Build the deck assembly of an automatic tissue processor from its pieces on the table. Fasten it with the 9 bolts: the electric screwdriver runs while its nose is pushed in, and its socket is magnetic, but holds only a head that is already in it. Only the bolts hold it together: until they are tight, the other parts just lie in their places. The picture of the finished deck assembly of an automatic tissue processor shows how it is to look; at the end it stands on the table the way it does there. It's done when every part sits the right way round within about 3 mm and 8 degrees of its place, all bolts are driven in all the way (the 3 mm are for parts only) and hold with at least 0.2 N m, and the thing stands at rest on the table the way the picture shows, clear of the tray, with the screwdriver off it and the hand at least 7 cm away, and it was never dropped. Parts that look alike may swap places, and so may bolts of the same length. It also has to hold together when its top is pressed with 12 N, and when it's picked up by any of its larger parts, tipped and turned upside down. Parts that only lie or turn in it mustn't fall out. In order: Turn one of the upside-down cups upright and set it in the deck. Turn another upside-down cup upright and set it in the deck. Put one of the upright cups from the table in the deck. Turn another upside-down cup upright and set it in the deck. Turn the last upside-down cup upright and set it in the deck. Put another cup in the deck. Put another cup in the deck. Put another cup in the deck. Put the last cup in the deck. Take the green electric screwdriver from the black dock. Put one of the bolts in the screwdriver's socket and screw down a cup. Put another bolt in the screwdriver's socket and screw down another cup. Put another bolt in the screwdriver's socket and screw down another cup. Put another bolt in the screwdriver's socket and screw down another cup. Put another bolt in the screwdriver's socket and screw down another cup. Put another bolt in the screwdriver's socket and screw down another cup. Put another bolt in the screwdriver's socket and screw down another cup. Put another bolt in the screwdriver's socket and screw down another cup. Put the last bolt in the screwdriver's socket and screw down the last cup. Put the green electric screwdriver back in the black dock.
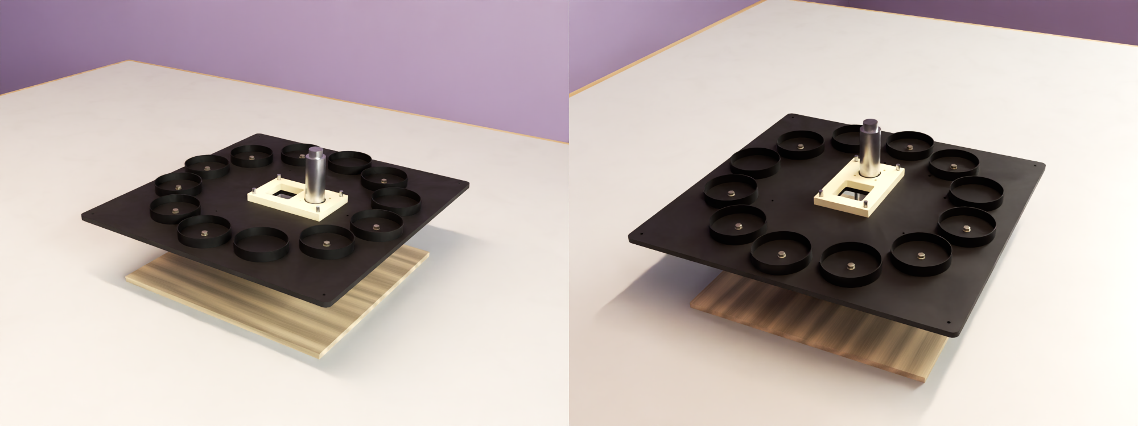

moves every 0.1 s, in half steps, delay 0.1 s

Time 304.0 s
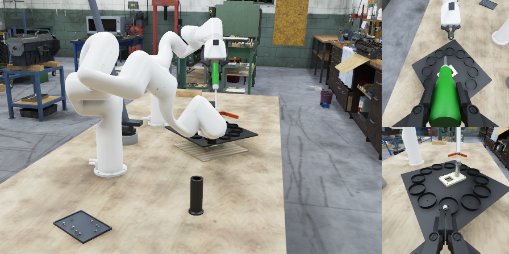C517 R524616614499534594600500501002e442537531 L529567677500573432400502503034e478545808

R528514569
R513516557e541516504
R504514541
R500510527
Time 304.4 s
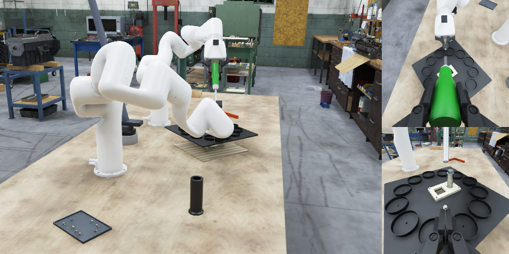C517 R529619627500531595600500500002e451541530 L529567677500573432400502503034e478545808

R502506512
R500502506
hold
hold
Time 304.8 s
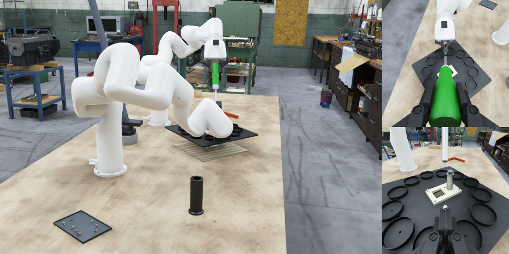C517 R529620630500532595600500500002e452542530 L529567677500573432400502503034e478545808

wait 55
L501496496500500500500
L500496487502500499500
L501492475511500501500
L499486465519498500500
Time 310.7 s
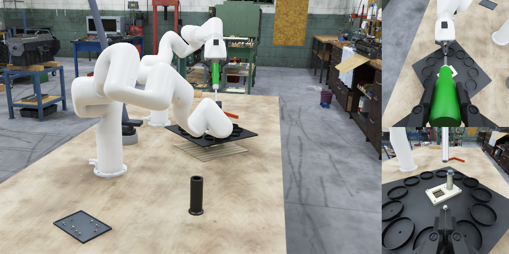C517 R529620629500532595600500500002e452542530 L529567676500574433400502503034e478544807

L501476449527498500500
L503474434536496501500e528412395
L501472416542496502500
L501476408544496501500
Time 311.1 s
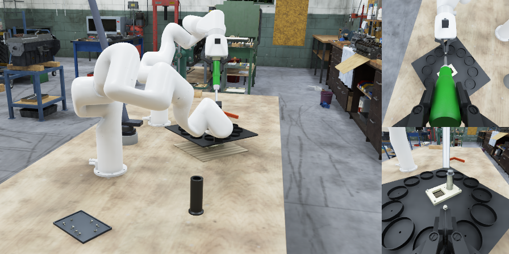C517 R529620629500532595600500500002e452542530 L530562664500587451400500501034e485524784

L500482412542496500500
L502486418540496500500
L502496432536496501500
L502484447526496496500e356490293
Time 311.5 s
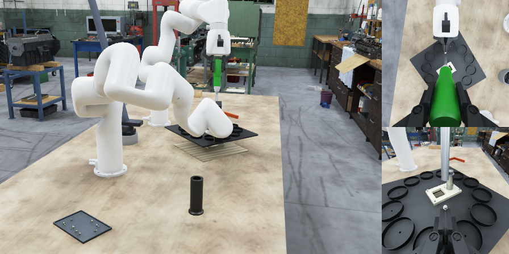C517 R529620629500532595600500500002e452542531 L529560647498598480400498499034e475511746

L501480449519498494500e366526303
L500490446517500495500
L503514461519498500500
L505508475511498501500
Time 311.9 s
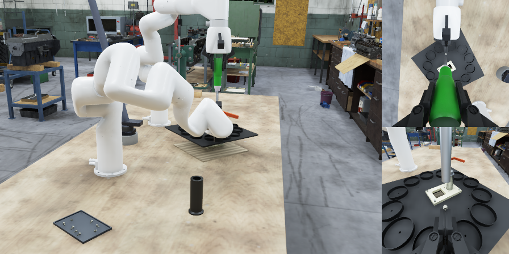C517 R529620629500531595600500500002e452542531 L528558637501600493400501498034e458515718

L504502486
L502500493
hold
hold
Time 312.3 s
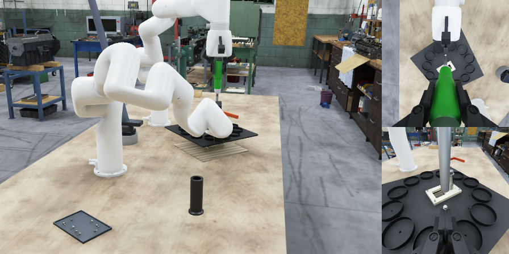C517 R529620629500532595600500500002e452542530 L529559633501600498400501498034e459519711

hold
R500500500
L500498500502500499500
hold
hold
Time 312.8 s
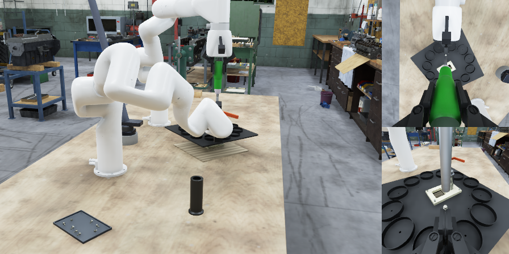C517 R529620629500532595600500500002e452542530 L529559633501600499400501497034e459519710

hold
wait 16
L500504500
L498512501
L498522501
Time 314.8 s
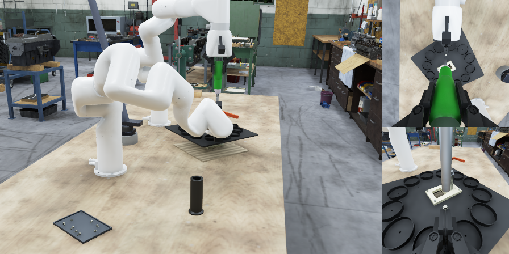C517 R529620629500532595600500500002e452542530 L529560633501600499400501497034e459519711

L499528498
L500528500
L497520499
L500508500
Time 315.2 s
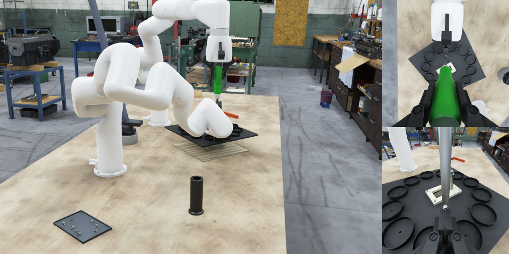C517 R529620629500532595600500500002e452542530 L529565633501600499400501497034e458519711

hold
hold
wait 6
L500500500
L500502500
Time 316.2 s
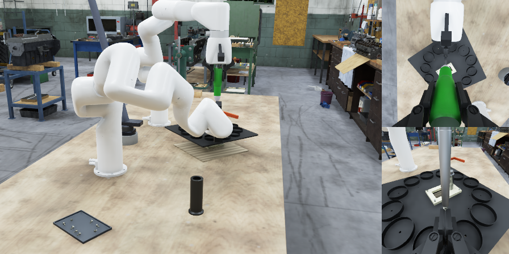C517 R529620629500532595600500500002e452542530 L529566633501600499400501497034e458518712

hold
L498502501
hold
L500502500
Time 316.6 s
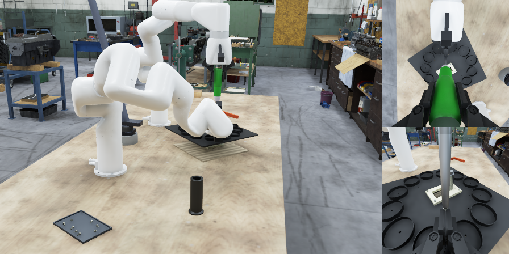C517 R529620629500532595600500500002e452542530 L529567633501600499400501497034e457518712

hold
hold
L500500500
L500502500
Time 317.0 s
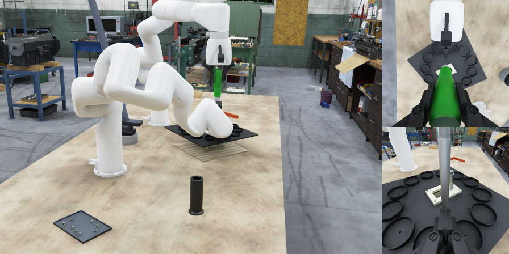C517 R529620629500532595600500500002e452542530 L529567633501600499400501497034e457518712

hold
L500500500
L500500500
L500502500
hold
R500498500
hold
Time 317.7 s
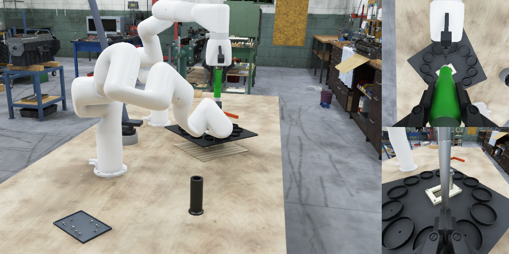C517 R529620629500532595600500500002e452542531 L529568633501600499400501497034e457518712

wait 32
R500498500502500499514
R500498500502500499505
hold
R499502498
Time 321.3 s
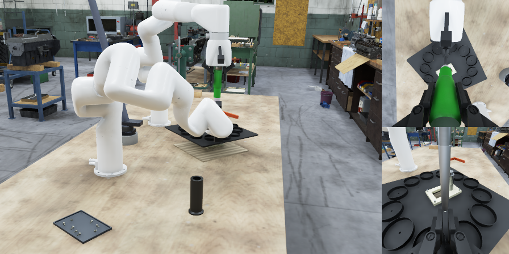C517 R529619630500531595600500500013e452542530 L529569633501600499400500497034e457518712

hold
hold
L500496500
R501496489 L500488500
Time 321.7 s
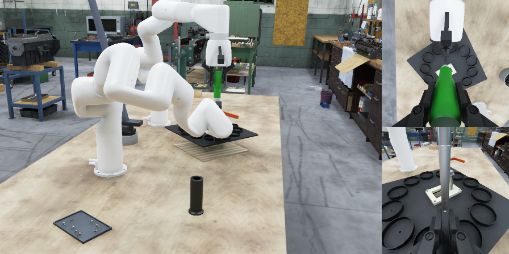C517 R529620629500531595600500500011e452542530 L529569633501600499400501497034e457518712

R500492473 L499480503
R488490447 L489478512
R470492430496500501500 L478480524
R455494416492500502500e430460509 L464482534
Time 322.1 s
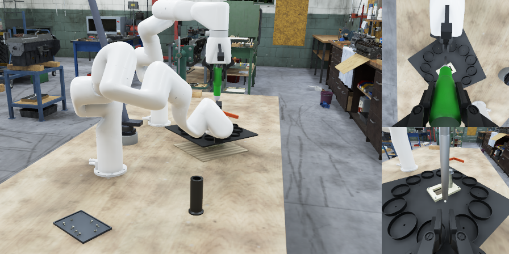C517 R527618622501531595600500499011e444539530 L527565635501600499400501498034e457516716

R444496415490500503500 L457484545e504466589
R441500418489500504500 L455492545e511470595
R446502429487500504500 L459502544e483484560
R450502434483500505500 L460504546
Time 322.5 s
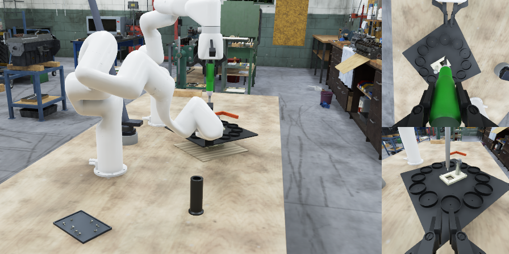C517 R517618605501539592600502498011e430530535 L519563643501600498400501497034e457511731

R443504424477500507500 L458500555
R435504418473500508500e447448571 L468498566
R433506412471504509500 L483504574e405528496
R432506416471504509500 L495506573e418532486
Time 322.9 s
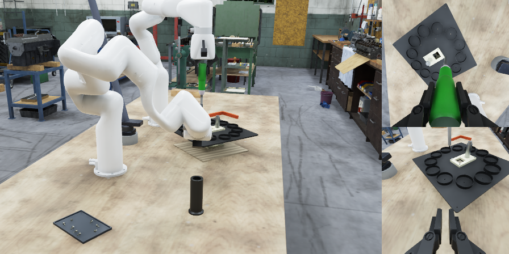C517 R505618589501553585600506496011e418520548 L512564655501600498400501498034e436515732

R432504414471504509500 L510510572
R432502414469502508503 L524510570e464518492
R432502408469504508503 L533512567
R429502405469504508503 L539514563
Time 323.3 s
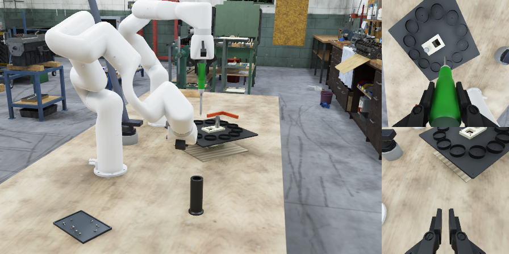C517 R491619572501570571599509490011e405517560 L515567670501600499400501497034e427519730

R431502406469506508503 L541516557
R432500408469506508495 L535516546
R434500409471504507500 L530518535
R433500406468506506500 L523522528
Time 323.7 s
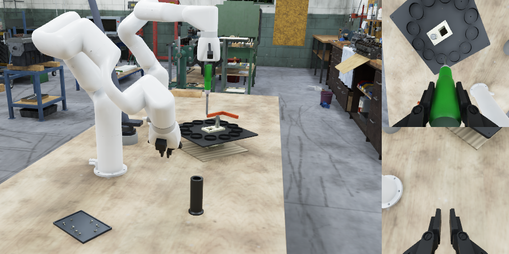C517 R478619555500582557598511484014e397518567 L522570679501600499400501498034e428519729

R431502406468506506500 L516524518
R431506406468506506500 L509522508
R430512402468506506500 L506520505
R432514404468508504500 L503516501
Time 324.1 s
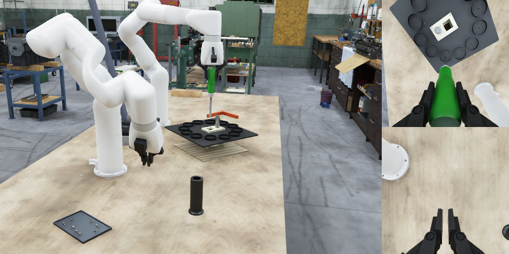C517 R464620536499592539597510477009e390519575 L525575683501600499400501497034e429519729

R434518408468508504500
R434524409467508502500
R434532409469506501500e504496513 L500498500
R434538408469508501500
